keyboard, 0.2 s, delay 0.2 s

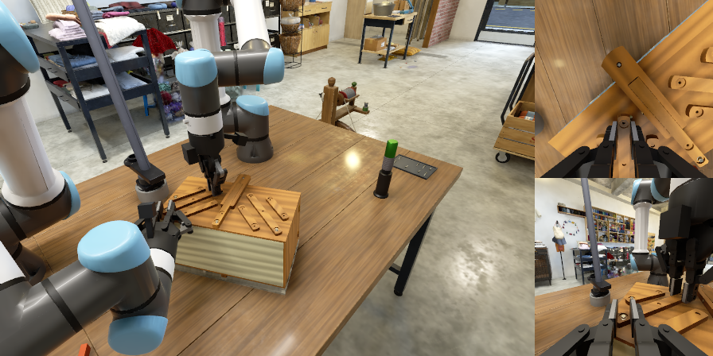R -237 431 508, -14 2 99, 99 0 14, 16. L -140 422 591, 0 100 0, 55 1 -84, 15. Camera 619, -1 57 82, 100 3 0

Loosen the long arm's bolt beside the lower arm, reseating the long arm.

R> x16 L> x15
